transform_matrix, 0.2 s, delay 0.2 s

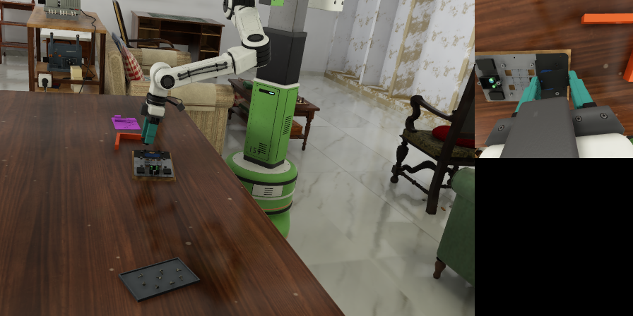R 834 28 76, 13 -9 -99, -57 -82 0, 53. Base. Camera 1956 1092 629, -79 -49 -36, -56 82 13
matrix: 0.811 -0.570 0.130 0.834 -0.563 -0.821 -0.089 0.028 0.157 -0.001 -0.988 0.076; gripper: 0.053
base: 0.000 0.000 0.000

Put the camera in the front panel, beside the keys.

matrix: 0.732 -0.648 0.209 0.889 -0.624 -0.761 -0.176 0.109 0.274 -0.001 -0.962 0.072; gripper: 0.043
